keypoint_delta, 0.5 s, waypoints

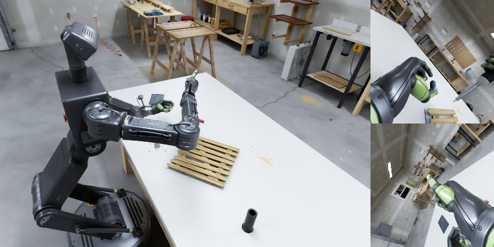R 15 581 1213, -56 -8 82, 82 7 57, 0, tips 68 94 79, 22 43 75, 5 39 71, -11 37 69, -29 45 75. L -38 785 1234, 96 1 -28, -28 4 -96, 4, tips 17 -33 106, 18 -61 108, 7 -44 74, -10 -41 66, -21 -39 59. Base. Camera 942, 2 59 81, 100 -4 0

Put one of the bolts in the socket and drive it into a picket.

R545515475497498498504500503t497501500i501501496m500501495r500500496l500500499 L470458571467555456474552443t500500501i500500500m500500500r500500500l500500499 B500500500
